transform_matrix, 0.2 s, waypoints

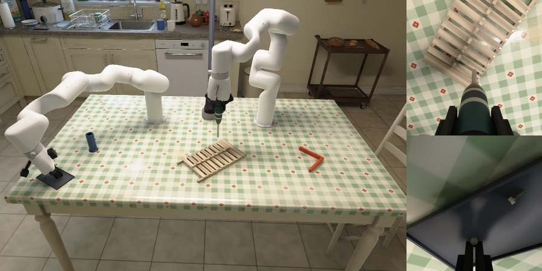R 594 -680 36, -16 26 -95, -86 -52 1, 2. L 351 45 263, 0 1 -100, -27 -96 -1, 34. Camera 1507 12 891, -82 -3 -57, -4 100 1
right matrix: 0.490 -0.856 -0.163 0.594 -0.817 -0.516 0.258 -0.680 -0.305 0.007 -0.952 0.036; gripper: 0.002
left matrix: 0.963 -0.270 0.002 0.351 -0.270 -0.963 0.006 0.045 0.000 -0.006 -1.000 0.263; gripper: 0.034

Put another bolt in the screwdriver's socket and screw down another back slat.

right matrix: 0.526 -0.840 -0.130 0.592 -0.816 -0.542 0.200 -0.675 -0.238 0.001 -0.971 0.059; gripper: 0.000
left matrix: 0.963 -0.270 0.002 0.351 -0.270 -0.963 0.006 0.045 0.000 -0.006 -1.000 0.264; gripper: 0.000
